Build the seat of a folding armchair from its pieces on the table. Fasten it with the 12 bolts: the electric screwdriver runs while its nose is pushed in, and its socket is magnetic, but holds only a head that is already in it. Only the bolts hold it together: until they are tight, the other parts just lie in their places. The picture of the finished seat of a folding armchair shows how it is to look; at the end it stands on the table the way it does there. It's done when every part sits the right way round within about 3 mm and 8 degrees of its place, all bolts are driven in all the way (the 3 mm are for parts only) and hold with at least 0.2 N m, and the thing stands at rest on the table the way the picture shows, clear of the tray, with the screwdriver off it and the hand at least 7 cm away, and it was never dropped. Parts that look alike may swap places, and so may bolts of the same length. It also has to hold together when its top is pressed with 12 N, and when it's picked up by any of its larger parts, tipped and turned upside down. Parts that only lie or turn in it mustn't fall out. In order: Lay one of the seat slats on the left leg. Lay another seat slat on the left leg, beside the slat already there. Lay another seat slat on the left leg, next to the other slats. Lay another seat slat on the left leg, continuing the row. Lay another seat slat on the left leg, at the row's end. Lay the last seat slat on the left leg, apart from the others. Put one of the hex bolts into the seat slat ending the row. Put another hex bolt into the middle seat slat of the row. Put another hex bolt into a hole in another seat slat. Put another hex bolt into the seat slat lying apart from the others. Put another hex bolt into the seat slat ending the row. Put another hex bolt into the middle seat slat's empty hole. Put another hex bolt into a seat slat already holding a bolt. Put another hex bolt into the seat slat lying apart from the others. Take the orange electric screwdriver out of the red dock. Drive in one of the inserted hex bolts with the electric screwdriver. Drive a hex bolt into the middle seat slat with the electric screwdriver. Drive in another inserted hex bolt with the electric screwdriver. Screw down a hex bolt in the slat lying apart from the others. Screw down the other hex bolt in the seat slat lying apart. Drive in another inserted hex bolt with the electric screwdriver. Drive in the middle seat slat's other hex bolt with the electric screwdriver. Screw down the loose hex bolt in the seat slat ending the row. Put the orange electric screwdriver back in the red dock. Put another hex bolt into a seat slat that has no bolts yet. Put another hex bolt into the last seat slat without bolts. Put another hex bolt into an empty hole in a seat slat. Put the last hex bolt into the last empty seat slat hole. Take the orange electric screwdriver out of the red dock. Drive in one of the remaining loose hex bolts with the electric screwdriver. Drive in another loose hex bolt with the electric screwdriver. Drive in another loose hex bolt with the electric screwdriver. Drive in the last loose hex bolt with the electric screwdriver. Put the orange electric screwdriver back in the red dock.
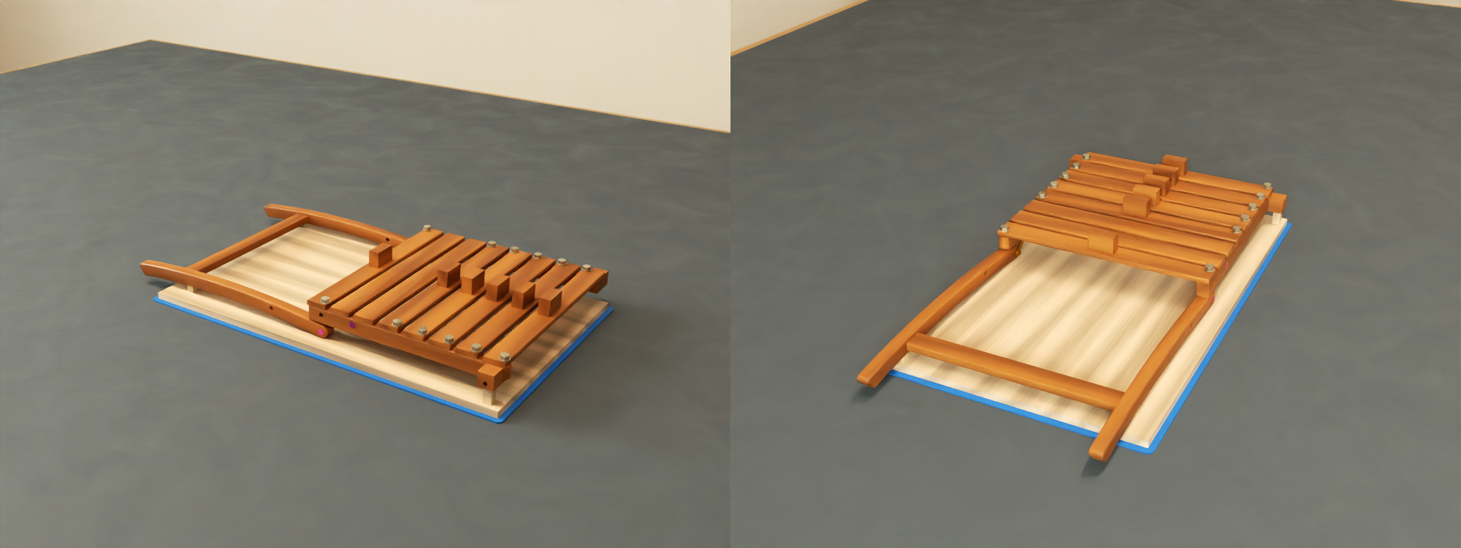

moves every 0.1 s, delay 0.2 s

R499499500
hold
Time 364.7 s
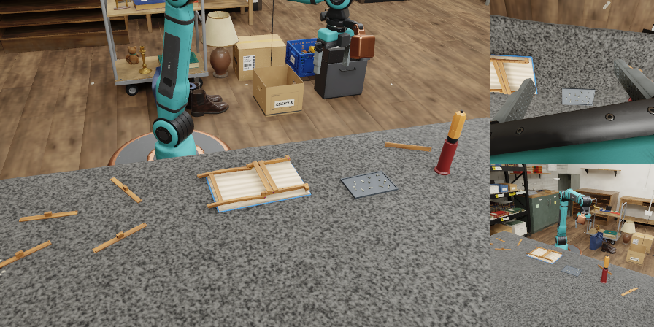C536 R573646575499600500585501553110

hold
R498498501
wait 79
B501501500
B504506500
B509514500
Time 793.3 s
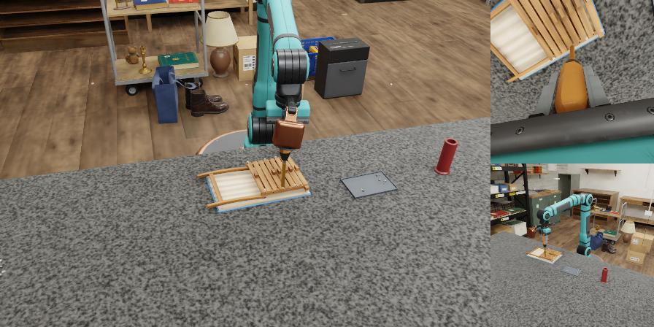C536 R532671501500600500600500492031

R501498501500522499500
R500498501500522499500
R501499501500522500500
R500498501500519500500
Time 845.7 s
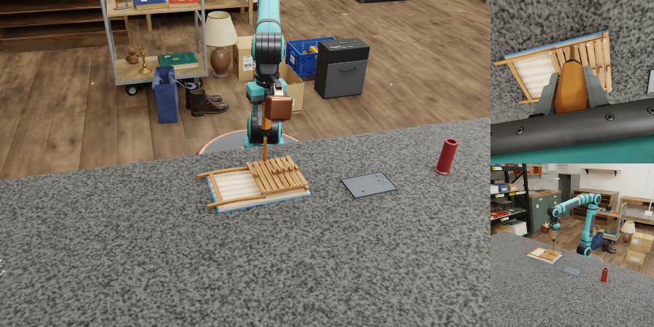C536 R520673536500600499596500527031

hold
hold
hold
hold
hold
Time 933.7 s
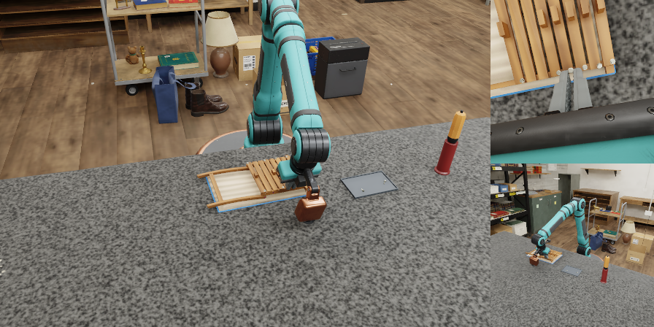C536 R538706501488590543596500527006

hold
R501500501
R501499501
hold
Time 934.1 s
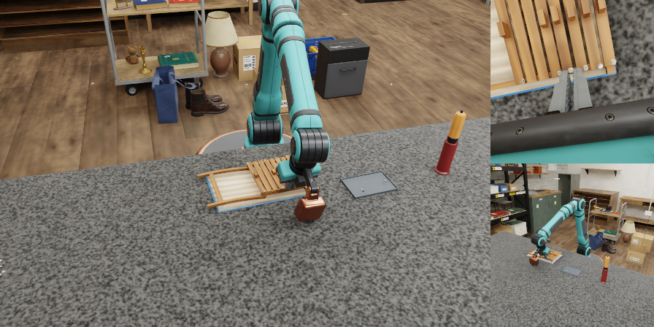C536 R537706501488590543596500527006

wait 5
R501499501
hold
R501500502
R499500503
R499500502
R498499500
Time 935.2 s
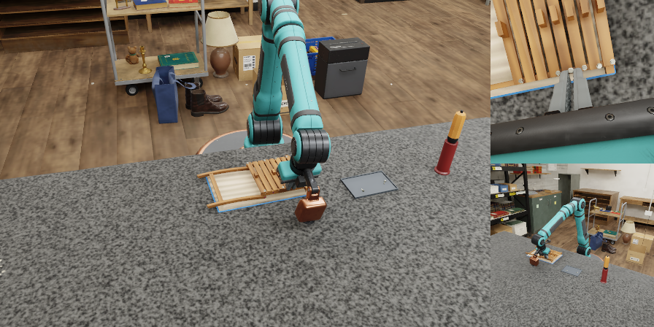C536 R538706501488590543596500527006

R500500499
R502500499
R503500501
R501499503
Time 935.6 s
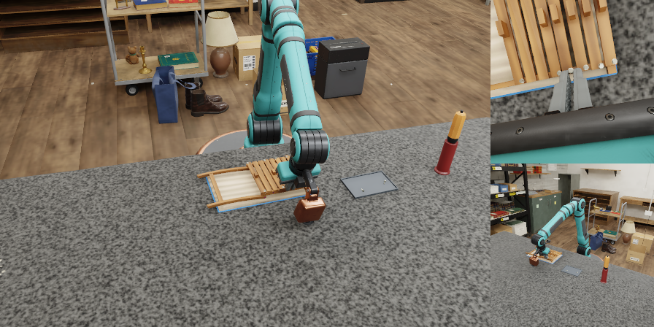C536 R537707501488590543596500527006

R499499503
R498500501
hold
R501500499
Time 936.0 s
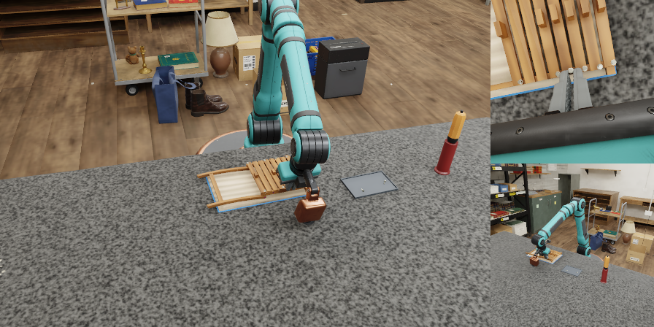C536 R537707501488590543596500527006

R502500500
R502500502
hold
R500499502500500499500
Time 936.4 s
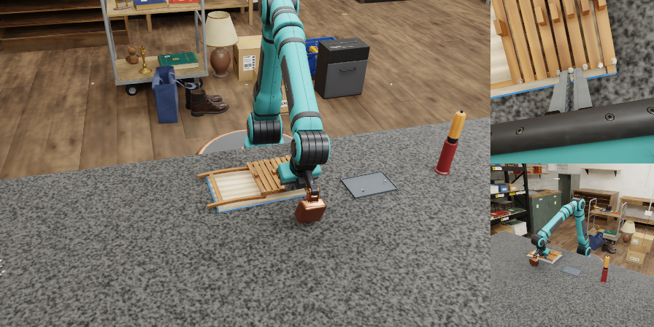C536 R537707501487589543596500527006

hold
R499499501
hold
hold
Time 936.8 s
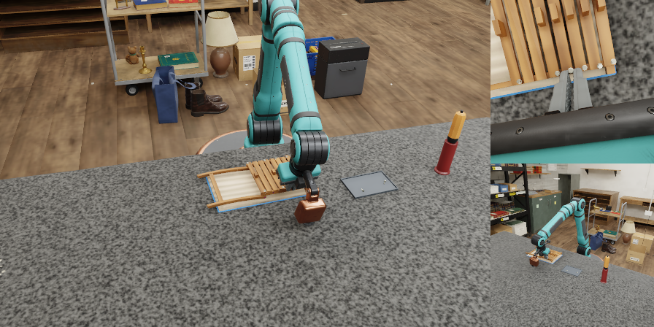C536 R538707501489589543596499527006

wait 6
R500500501
hold
R501500500
R500500501
hold
R499500501
hold
R499499500
R500499500
R500500500
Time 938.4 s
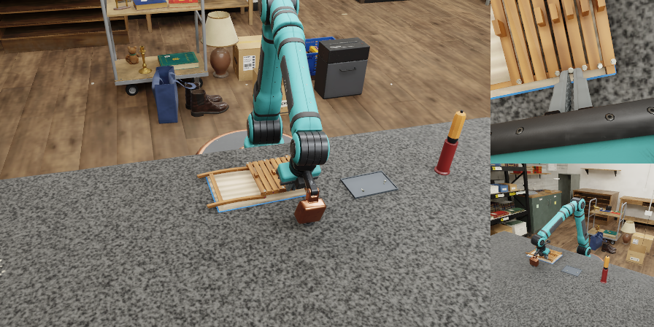C536 R538707501489589544596499527006

hold
R500500501
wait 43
R499499501
R499498501499500500514
R499498501499500501505
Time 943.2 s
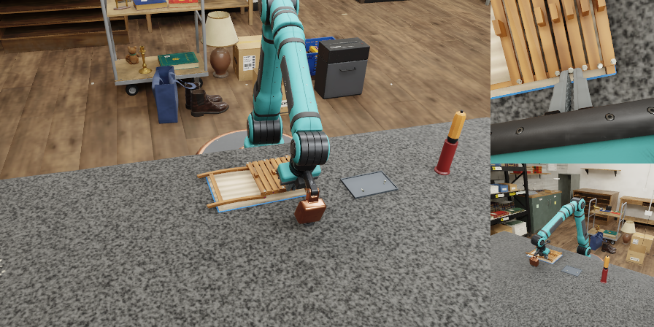C536 R538707501488589543596499527006

R499499501
hold
R501498501
R501497500
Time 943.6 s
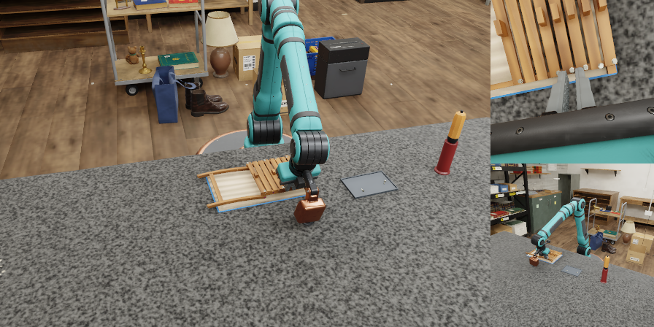C536 R537707501488590543596500527011

R503493499
R509483497498501499500
R519477498495504498500
R537481503490509497500
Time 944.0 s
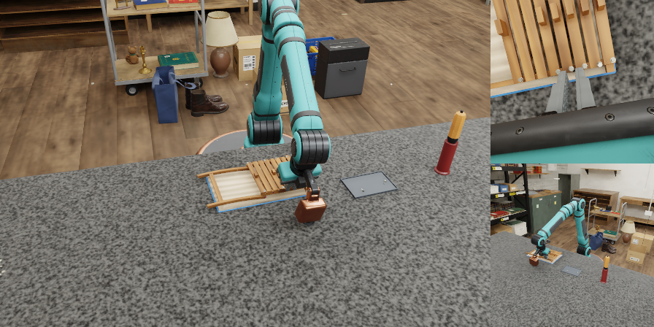C536 R538705500488590542596500527011

R552491510485514497500
R560499514482516497500
R560501515481517498500
R559503515481517498500
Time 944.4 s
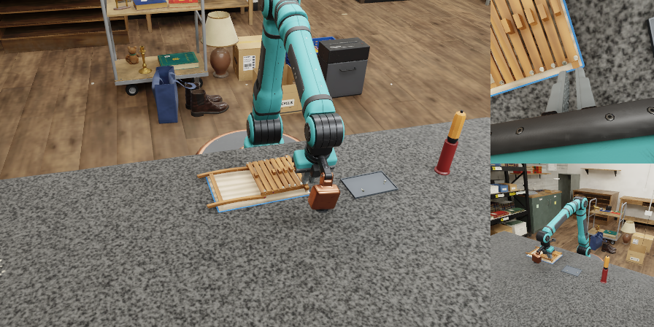C536 R555701502496596528599501512011

R559503515481517499500
R559503516481517500500
R559503516481517501500
R558502516482517502500
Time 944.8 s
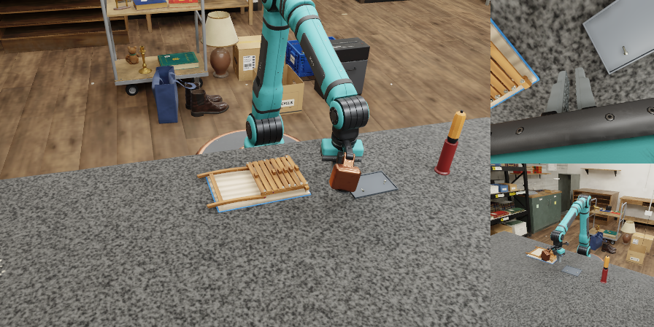C536 R574702506499600507600501493011

R558501515482517503500
R558501515482517504500
R554502515483515504500
R544504512486512504500
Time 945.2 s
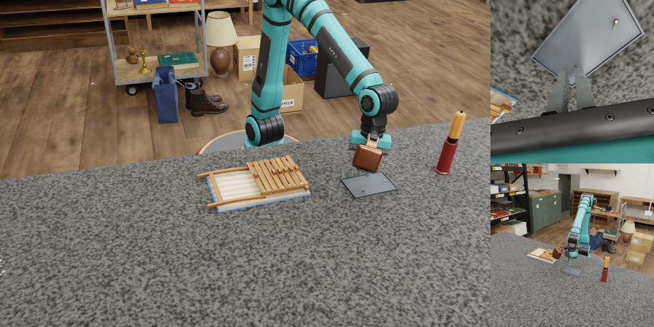C536 R596703512494599484596501471011

R531506509491509503500
R516505505
R505501502
hold
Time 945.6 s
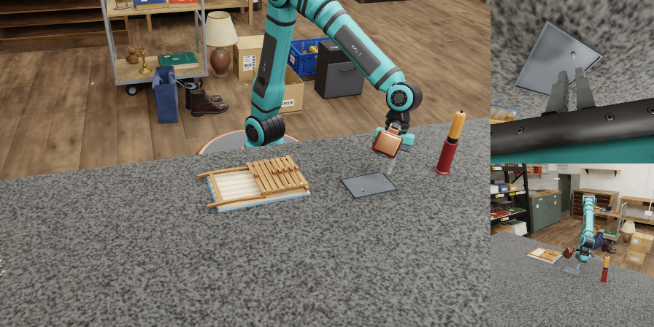C536 R613705516485594469590500456011

R499498500500500500500
hold
hold
hold
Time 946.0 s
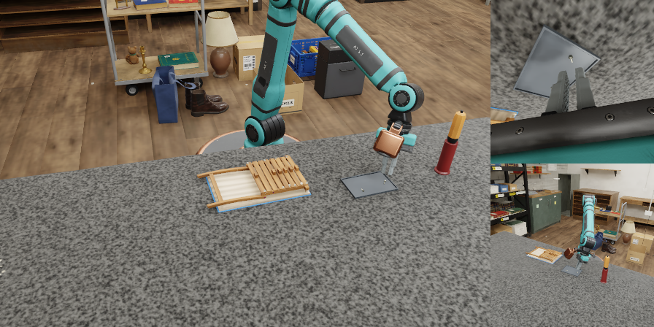C536 R613705516485594469590500456011

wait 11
R499500501497500501500
R499503501491500504500
R499505501485501507500
R499506501482501509500
R500506500481501509500
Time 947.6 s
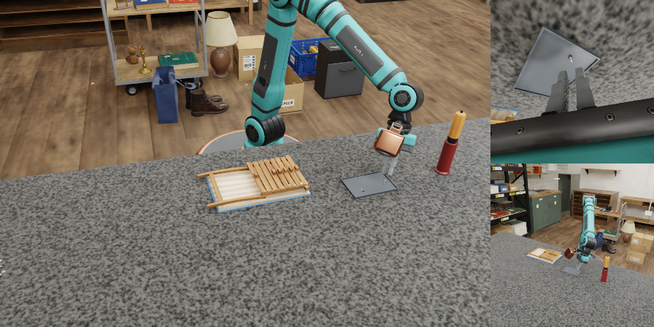C536 R612706516483592465590500456011

R500507500481500509500
R500507500481500510500
R499507500481501510500
R499507500483501508500
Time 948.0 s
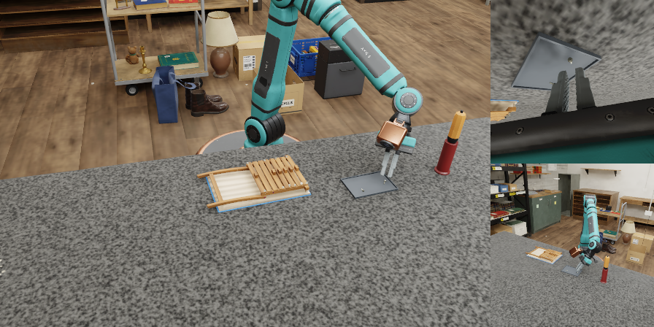C536 R613709516471577443589500455011

R499506501489500505500
R499504501
R499502501
R499502500
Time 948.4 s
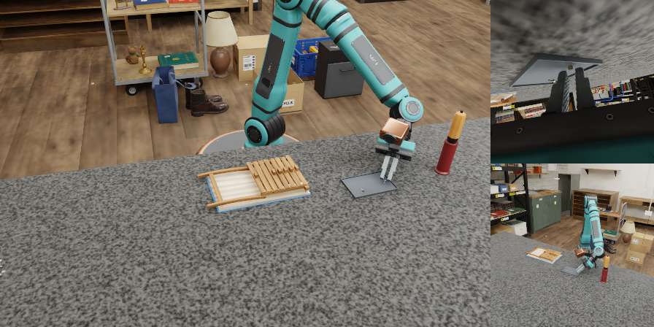C536 R613711516464562430589500455011

hold
R500500500500500500489
hold
hold
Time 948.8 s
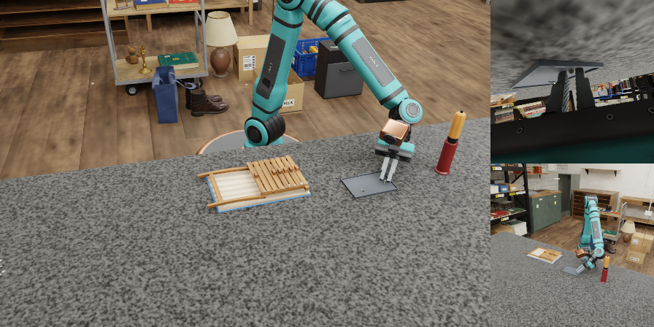C536 R613712516464561429589500455009

hold
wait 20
R498493501501501500500
R495481502502504499500
R486473505505510497500
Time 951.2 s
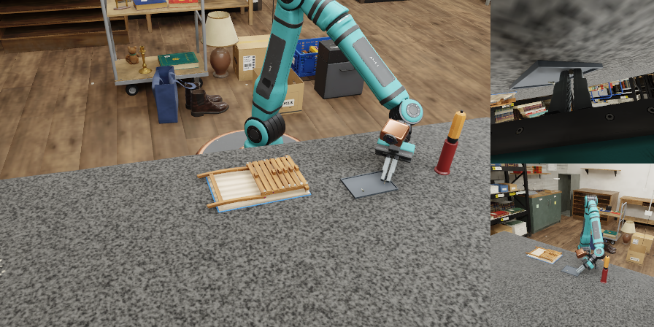C536 R613712516464561429589500455006

R473477511509519493500
R463487515512527490500
R459494517514531488500
R460497518513532487500
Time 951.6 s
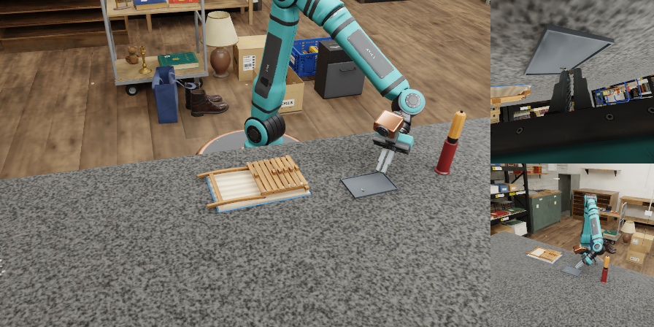C536 R604705519456571445578499437006

R461498518512532486500
R462498518510532485500
R462497517509532484500
R463497517507532483500
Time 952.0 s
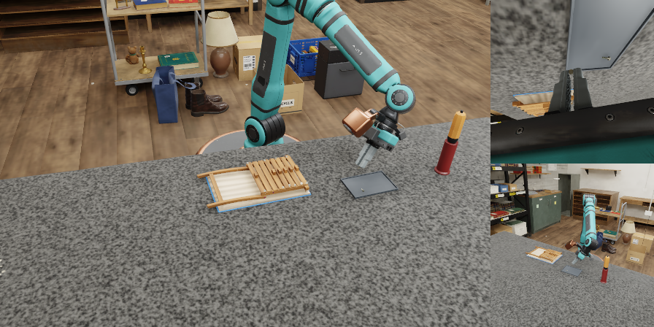C536 R590704526454585475546499411006

R464498517505532482500
R465498516503532482500
R465496515501532482500
R465495514499532482500
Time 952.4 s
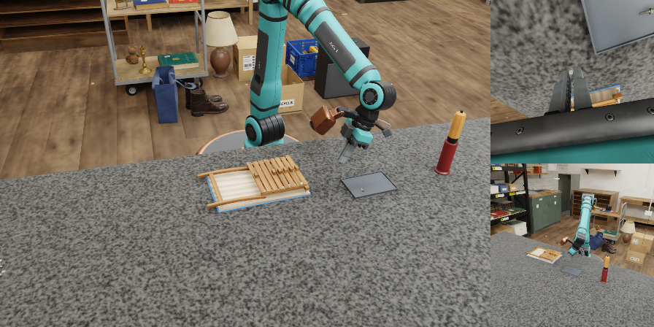C536 R577704532470595498505499400006

R465495513497532483500
R466495512495531483500
R466495511493531484500
R465494511491531484500
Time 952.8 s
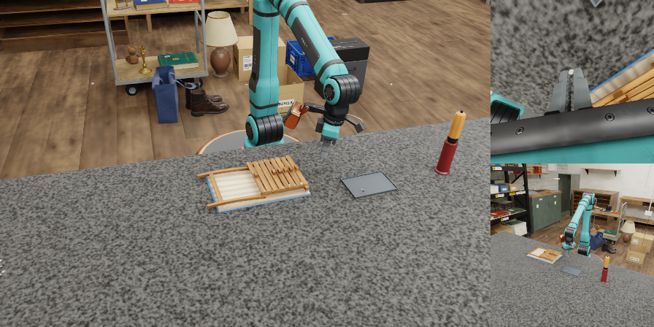C536 R564702537494600502464500407006

R464493509489531485500
R464493508488531487500
R464494508487532488500
R463495508486532490500
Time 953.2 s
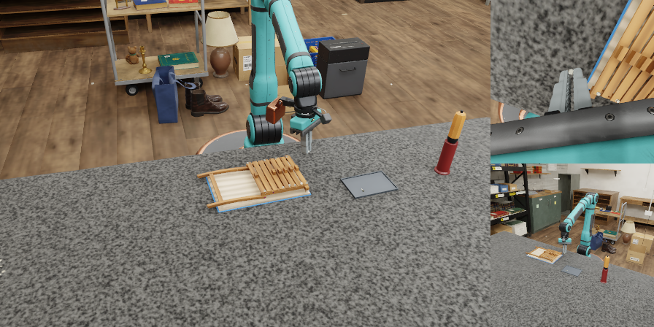C536 R550700540512598487429500429006

R461496508484531491500
R464501507485527493500
R473511506489520496500
R484516504494512499500
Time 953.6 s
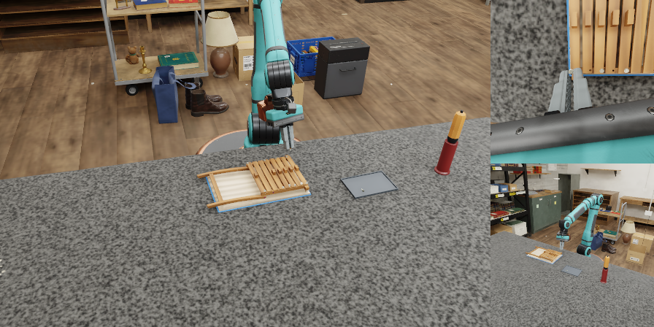C536 R538699543515593466409500459006

R493511501
hold
R499500501500500500500
hold
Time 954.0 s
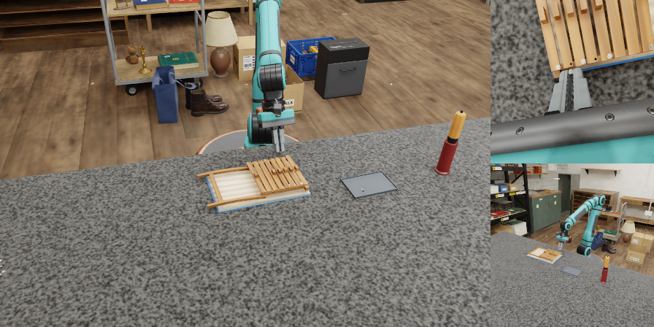C536 R533704544512589457404499473006

R500499501
hold
hold
hold
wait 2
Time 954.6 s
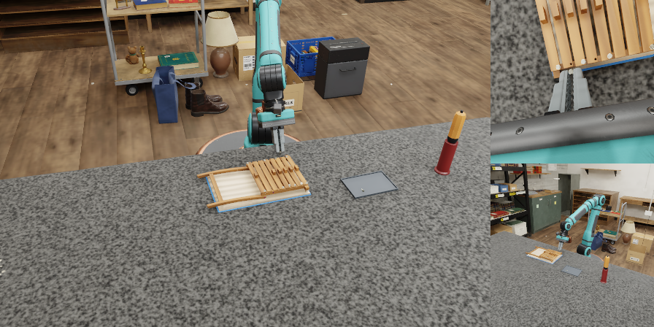C536 R533704544512589457404499473006

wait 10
R500501497
R501502493
R501502492
R501500494
hold
R500499499
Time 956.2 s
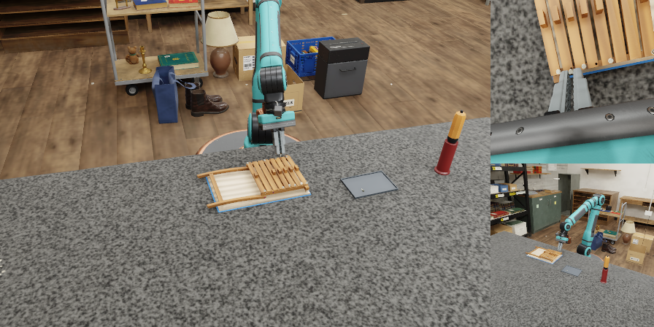C536 R533705542512589457404499473006

R500499500
R501499501
R500499502
R498500502
R498500500
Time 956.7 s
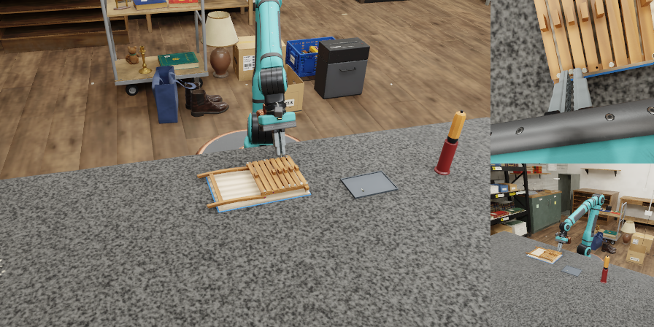C536 R533705541512589457404499473006

R499499499
R501499499
R501499501
hold
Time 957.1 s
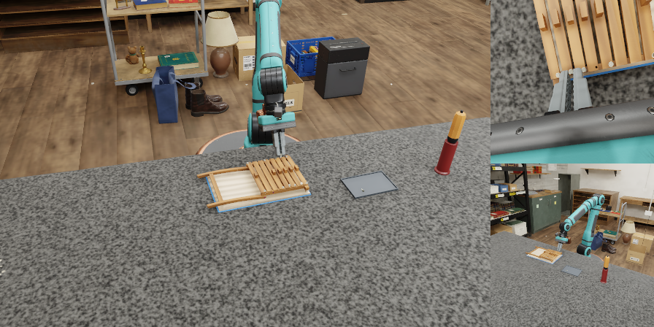C536 R533705541512589457404499473006

hold
R499500501
hold
hold
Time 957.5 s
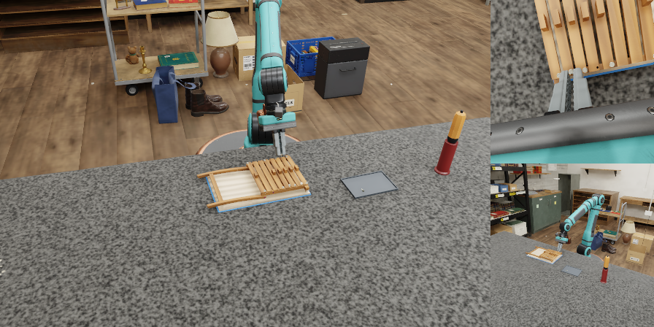C536 R533705541512589457404499473006

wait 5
R499499501
R498499501
R499499500
R501499499
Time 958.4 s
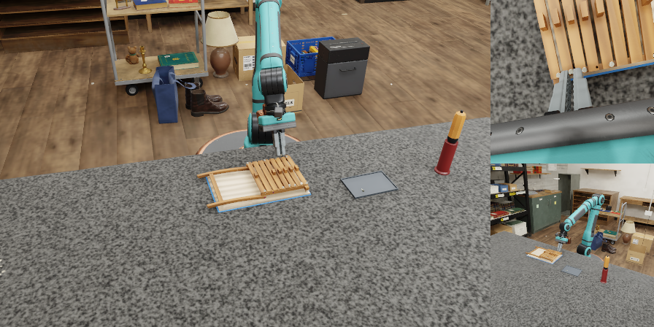C536 R533705541512589457404499473006

R502500500
R501500502
R499499503
R497499502
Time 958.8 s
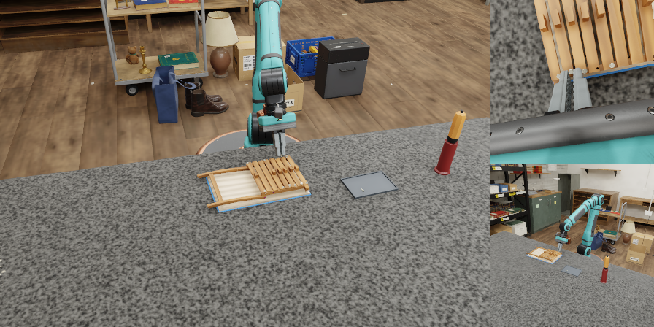C536 R534706541512589457404499473006

R498499500
R499500498
R501500499
R502500501
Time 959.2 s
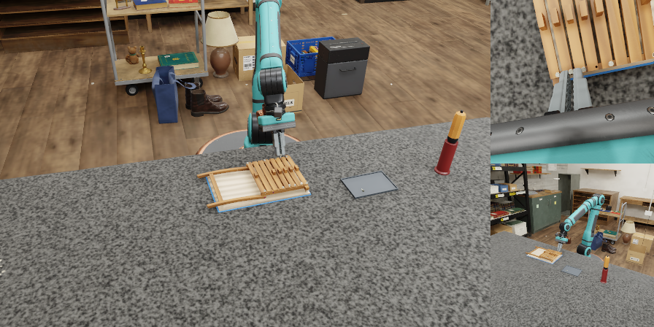C536 R533706541512589457404499473006

R501500503
R499500503
R498499501
R498499499
